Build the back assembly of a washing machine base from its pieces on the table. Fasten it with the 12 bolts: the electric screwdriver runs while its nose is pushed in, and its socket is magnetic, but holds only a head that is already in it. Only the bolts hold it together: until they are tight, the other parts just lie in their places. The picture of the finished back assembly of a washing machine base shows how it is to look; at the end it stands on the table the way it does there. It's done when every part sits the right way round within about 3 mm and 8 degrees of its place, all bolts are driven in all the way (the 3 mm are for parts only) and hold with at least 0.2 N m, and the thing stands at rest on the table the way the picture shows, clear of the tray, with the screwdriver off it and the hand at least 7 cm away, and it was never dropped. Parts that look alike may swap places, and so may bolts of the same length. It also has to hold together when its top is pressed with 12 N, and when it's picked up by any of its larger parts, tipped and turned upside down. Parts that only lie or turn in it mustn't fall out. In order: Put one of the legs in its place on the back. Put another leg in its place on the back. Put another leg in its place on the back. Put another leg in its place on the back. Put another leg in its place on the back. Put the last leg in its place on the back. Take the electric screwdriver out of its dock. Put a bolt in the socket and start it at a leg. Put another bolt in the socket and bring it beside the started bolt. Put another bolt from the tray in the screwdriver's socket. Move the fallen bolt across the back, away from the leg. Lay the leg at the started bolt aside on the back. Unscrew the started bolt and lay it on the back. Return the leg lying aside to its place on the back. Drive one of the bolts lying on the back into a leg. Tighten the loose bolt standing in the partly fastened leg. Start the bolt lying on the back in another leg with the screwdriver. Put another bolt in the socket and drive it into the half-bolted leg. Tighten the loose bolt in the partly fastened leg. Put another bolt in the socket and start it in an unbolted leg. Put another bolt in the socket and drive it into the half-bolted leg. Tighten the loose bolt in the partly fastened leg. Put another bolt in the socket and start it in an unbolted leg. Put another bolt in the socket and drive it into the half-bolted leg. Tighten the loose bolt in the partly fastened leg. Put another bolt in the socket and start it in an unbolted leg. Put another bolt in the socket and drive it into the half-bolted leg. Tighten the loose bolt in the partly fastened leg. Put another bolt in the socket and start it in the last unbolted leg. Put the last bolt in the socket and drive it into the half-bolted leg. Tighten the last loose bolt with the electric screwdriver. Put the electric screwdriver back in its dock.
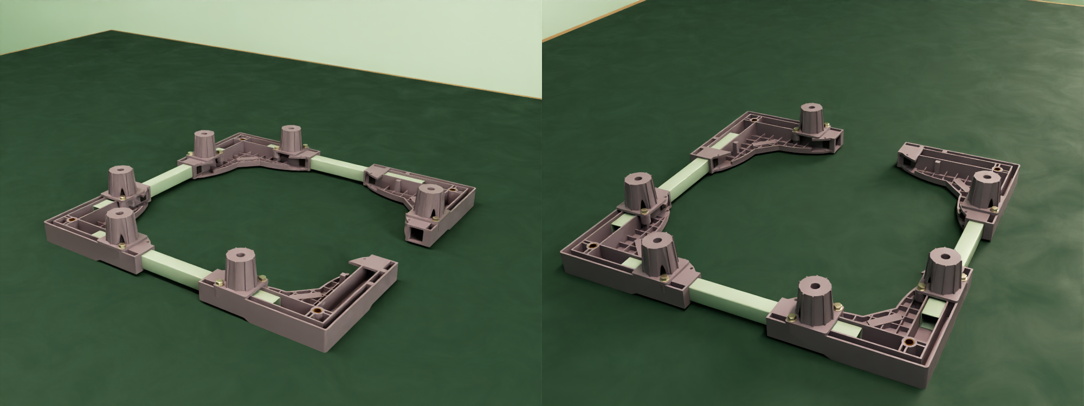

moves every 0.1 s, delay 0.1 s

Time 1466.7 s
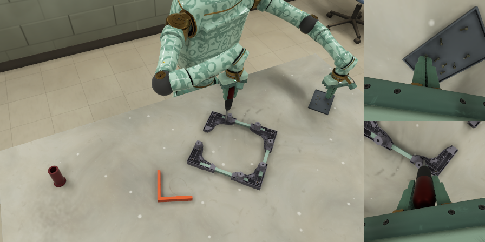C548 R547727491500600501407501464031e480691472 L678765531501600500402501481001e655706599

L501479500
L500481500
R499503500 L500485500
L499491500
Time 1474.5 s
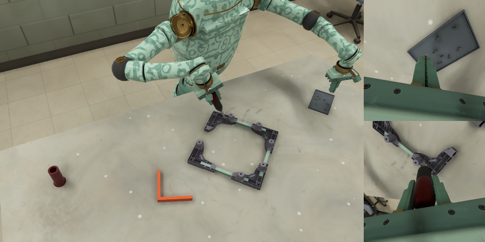C548 R532726485538591516415541467031e442688489 L678755531500600500402501481001e656701599

R504489502499500502500
R508490504499500504500
R516488507498500507500
R526490511496500511500
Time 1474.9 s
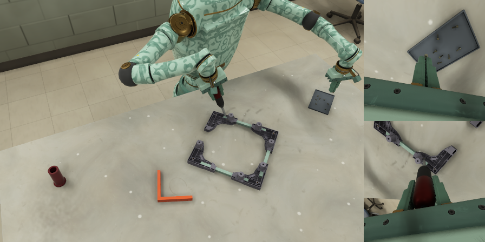C548 R534720486532594514413535466031e449691484 L678755531501600500402501481001e656701599

R533493515494499514500
R534496515493499515500
R530498514494500514500
R522499511496500510500
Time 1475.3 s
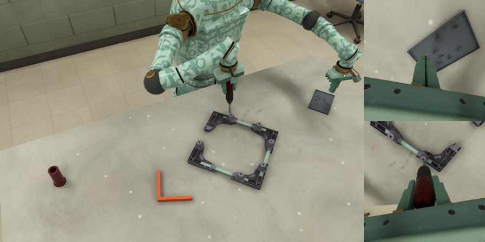C548 R547718491512599506408513463031e476689472 L678756531500600500402501481001e656701599

R515499506497500506500
R508499503498500503500
hold
hold
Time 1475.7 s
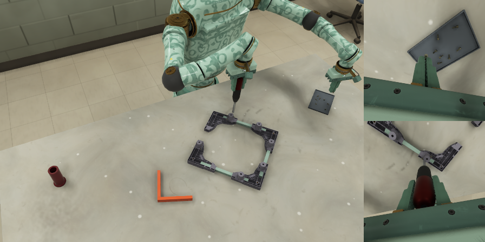C548 R555718494500600501407500463031e490684470 L678756531500600500402500481001e656701599

hold
hold
hold
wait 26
R502500500
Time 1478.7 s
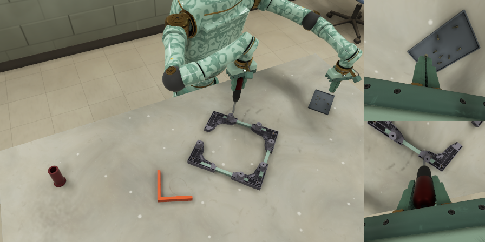C548 R555718494500600501407501463031e490684470 L678756531500600500402500481001e656701599

R503501499
R503502499
R503502500
R501502501
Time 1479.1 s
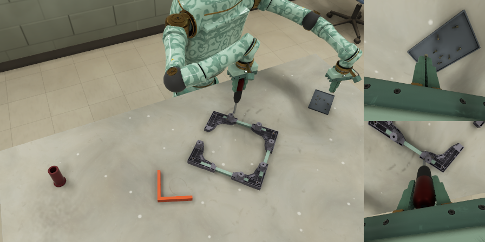C548 R556719494500600501407501463031e491685470 L678756531500600500402500481001e656701599

R500503500
R499504500
R499504500
R499504501
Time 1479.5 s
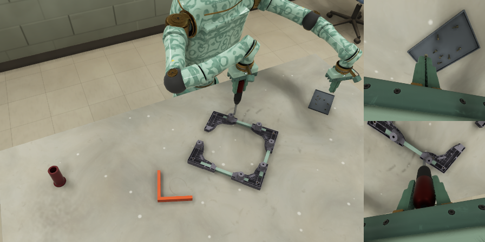C548 R556721494500600501407501463031e491687471 L678756531500600500402500481001e656701599

R499504501
R499503500
R500503500
R500503500
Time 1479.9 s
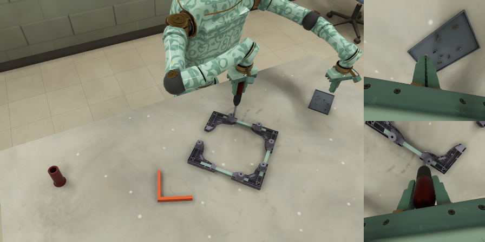C548 R556723494500600501407501463031e491688471 L678756531500600500402500481001e656701599

R500503500
R500502500
hold
R500499502
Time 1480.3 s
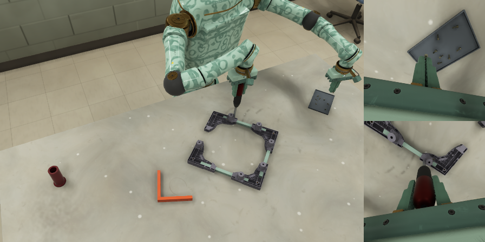C548 R556725494500600501407501463031e491690471 L678756531500600500402500481001e656701599

R500499502
hold
R499500501
R499500500
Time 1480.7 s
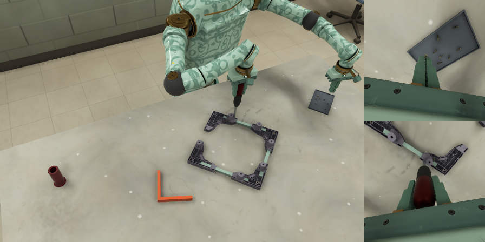C548 R557725494500600501407501463031e491690471 L678756531500600500402500481001e656701599

hold
R499501500
hold
R500502501
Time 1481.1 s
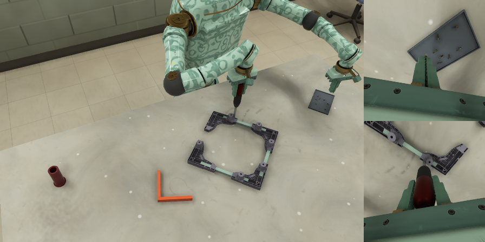C548 R556725494501600501407501463031e491690471 L678756531500600500402500481001e656701599

R500503501
R500504500
R499504500
R499504500
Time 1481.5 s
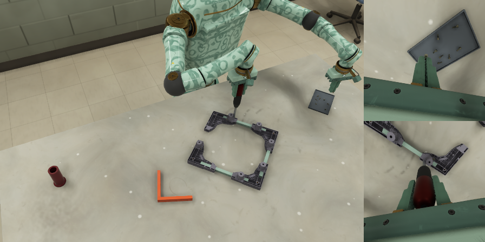C548 R556726494500600502407500463031e491690471 L678756531500600500402500481001e656701599

hold
R500503500
R500504500
hold
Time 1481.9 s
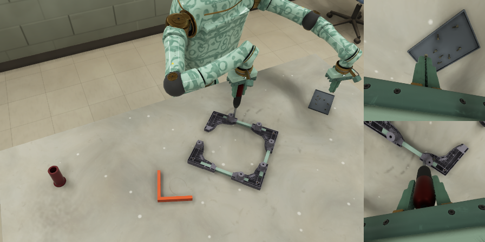C548 R556727494500600501407501463031e491691471 L678756531500600500402500481001e656701599

hold
R500503501
R500504500
hold
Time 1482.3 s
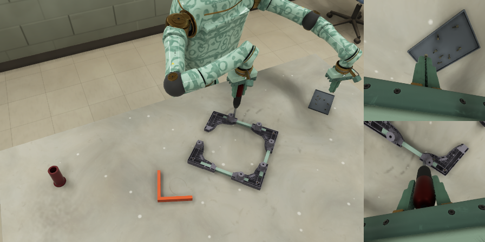C548 R556727494500600501407500463031e491691471 L678756531500600500402500481001e656701599

hold
R500504500
hold
hold
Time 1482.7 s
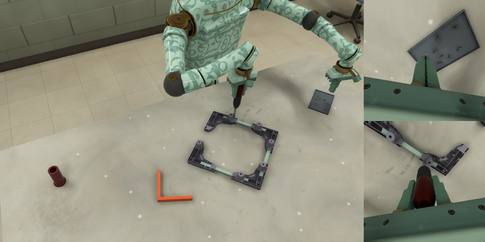C548 R556727494500600501407500463031e491692471 L678756531500600500402500481001e656701599

hold
hold
hold
hold
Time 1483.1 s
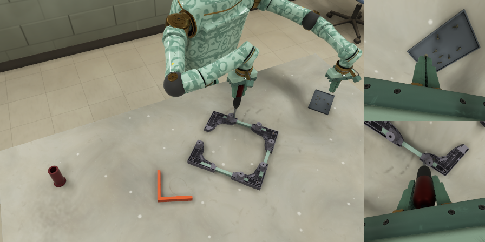C548 R556727494500600501408500462031e491692471 L678756531500600500402500481001e656701599

R499503500
Re500507501
hold
hold
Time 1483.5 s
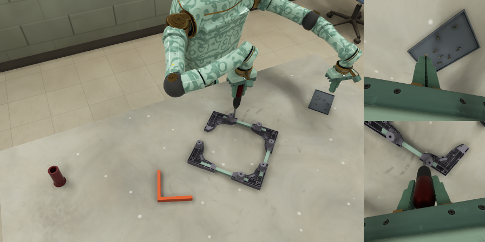C548 R556727494500600501407501463031e491692471 L678756531500600500402500481001e656701599

hold
hold
hold
hold
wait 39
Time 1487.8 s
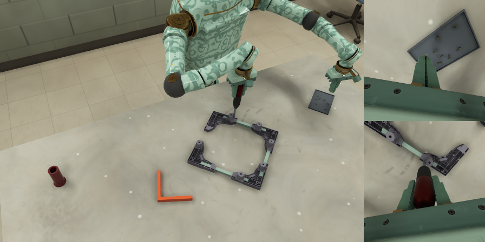C548 R556727494500600501407501463031e491693471 L678756531500600500402500481001e656701599

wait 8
L499499500500499500500
R499500500 L497499499499494501500
R500498502499500501500 L494498499499487502500
R503499505497500503500 L489497499498476504500
R506501509494500505500 L485496499497467505500
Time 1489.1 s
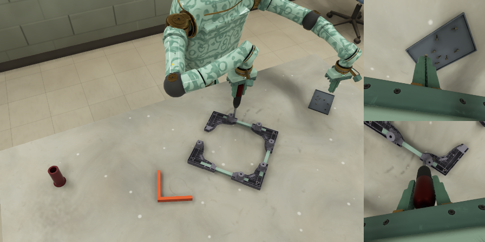C548 R556727494500600501407500463031e491692471 L677755531499600499404499471001e657701600

R509503512491500507500 L482497498497460507500
R511504514490500508500 L481497498497456508500
R511504513490500508500e535475505 L480496497498455509500e504495512
R510504513490500508500 L480495498499454511500
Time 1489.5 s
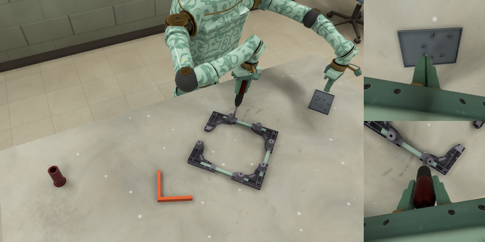C548 R560727499489599488408485464031e504684471 L669754529492599492436489424001e658701604

R510504513490500508500e536477511 L480495498500455512500
R509505512491500507500e535477513 L481496498501455513500
R507504510493500506500 L481496497502455513500
R505503508495500504500 L480496497503455514500
